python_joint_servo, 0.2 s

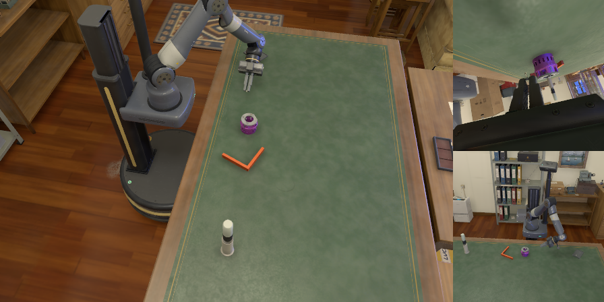R joints -37 50 85 -40 88 150, 430 103 91, -4 -82 -57, 100 -7 3, 6. Torso joints 430. Base. Camera 552 -1080 1205, -11 58 -80, 98 19 0
arm.servo_j([-0.648, 0.880, 1.490, -0.690, 1.532, 2.612])
arm.gripper.move(0.006)
torso.move(0.430)
base.move(0.000, 0.000, 0.000)

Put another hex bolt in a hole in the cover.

arm.servo_j([-0.573, 0.909, 1.509, -0.785, 1.597, 2.629])
arm.gripper.move(0.000)
